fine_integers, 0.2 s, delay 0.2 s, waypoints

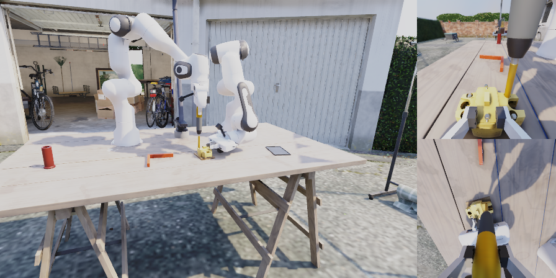R 380 2 238, 0 0 -100, -99 17 0, 31. L 415 55 57, 9 -98 -16, -100 -9 0, 24. Camera 1570 -379 448, -90 33 -28, 34 94 2
38047,231,23805,20257,-23954,22,3067,41516,5516,5677,13965,-12780,11969,2413

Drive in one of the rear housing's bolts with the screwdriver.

38052,143,23425,20326,-23959,109,0,41383,5633,5284,14115,-12844,11871,2412
